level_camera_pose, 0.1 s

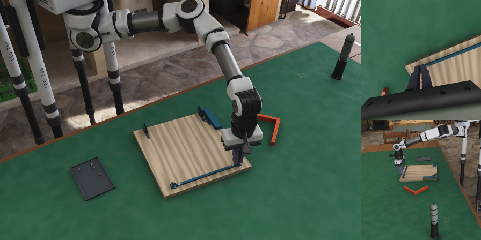R 180 833 740, 0 100 0, -97 0 -22, 6. Base. Camera 896, 0 67 74, 100 0 0
R545708435500600500403500478006 B500500500

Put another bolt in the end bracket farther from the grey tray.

R535704434500600500402500483006
